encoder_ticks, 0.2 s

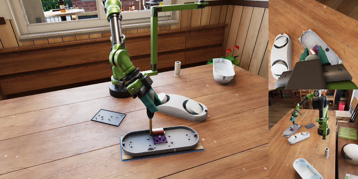R joints 22 14 10 115 37 48 -108, 442 24 168, 41 47 -78, 74 -67 -1, 35. Camera 967 -203 556, -84 24 -49, 30 95 -5
2294,2206,2167,3357,2466,2597,824,35

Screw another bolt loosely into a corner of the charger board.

2290,2186,2159,3334,2423,2638,858,0
